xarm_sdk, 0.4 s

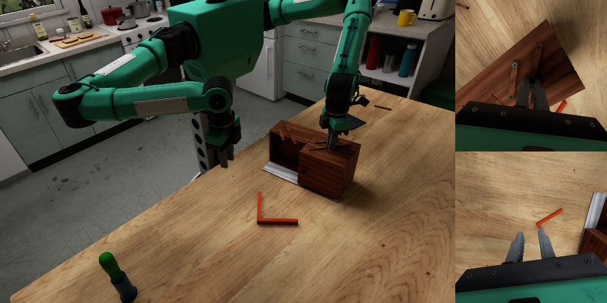R 492 -366 1021, 0 0 -100, -35 94 0, 26. L 610 -15 937, -1 0 -100, 80 -60 0, 8. Base. Camera 1002 -740 1544, -63 47 -61, 65 75 -10
right.set_servo_cartesian([492.5, -366.1, 1021.1, 179.8, 0.1, -159.7])
right.set_gripper_position(200)
left.set_servo_cartesian([609.5, -14.5, 936.7, -179.9, 0.3, 52.9])
left.set_gripper_position(64)
base.move(0.0, 0.0, 0.0)

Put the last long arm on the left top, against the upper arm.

right.set_servo_cartesian([493.0, -366.4, 1020.8, 179.7, 0.1, -159.7])
left.set_servo_cartesian([610.3, -14.5, 933.7, -180.2, 0.6, 52.9])
left.set_gripper_position(180)
base.move(0.0, -0.1, 0.0)
